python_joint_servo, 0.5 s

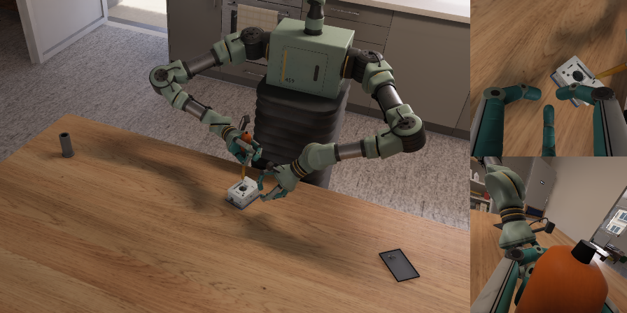R joints 65 51 -104 127 110 40 27, 470 -39 206, 61 79 2, 79 -60 -13, 0, tips 0 0 136, -14 -15 80, 1 -1 86. L joints 87 34 -113 110 -124 31 -35, 494 3 84, 23 -63 -74, -50 -73 46, 26, tips 0 21 132, 18 -11 132, -18 -10 133. Torso joints 340. Base. Camera 1637 313 1158, -74 -27 -61, -37 93 4
right.servo_j([1.141, 0.897, -1.815, 2.225, 1.911, 0.702, 0.479])
right.gripper.move(0.000)
right.move_thumb(0.000, 0.000, 0.136)
right.move_index(-0.014, -0.015, 0.080)
right.move_middle(0.001, -0.001, 0.086)
left.servo_j([1.510, 0.587, -1.971, 1.916, -2.159, 0.539, -0.607])
left.gripper.move(0.026)
left.move_thumb(0.000, 0.021, 0.132)
left.move_index(0.018, -0.011, 0.132)
left.move_middle(-0.018, -0.010, 0.133)
torso.move(0.340)
base.move(0.000, 0.000, 0.000)

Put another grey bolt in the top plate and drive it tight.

right.servo_j([1.137, 0.893, -1.819, 2.221, 1.915, 0.702, 0.474])
right.gripper.move(0.001)
right.move_index(0.019, 0.002, 0.019)
right.move_middle(-0.013, 0.014, 0.020)
left.servo_j([1.510, 0.587, -1.971, 1.917, -2.161, 0.540, -0.605])
left.move_index(0.018, -0.010, 0.133)
